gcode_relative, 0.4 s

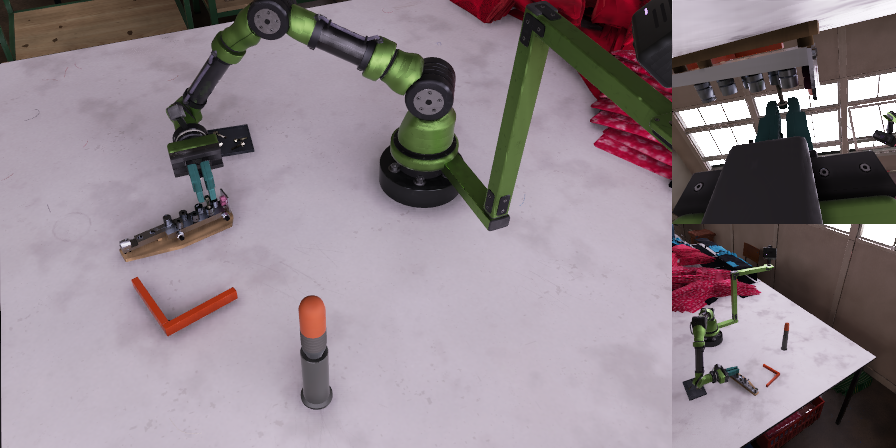R 427 -36 76, 4 99 -13, -100 4 2, 11. Camera 510 875 858, -25 -67 -70, -93 35 -1

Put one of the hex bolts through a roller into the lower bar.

G91 G1 X-0.3 Y0.8 Z-9.0 A0.0 B0.0 C0.0 S8.2
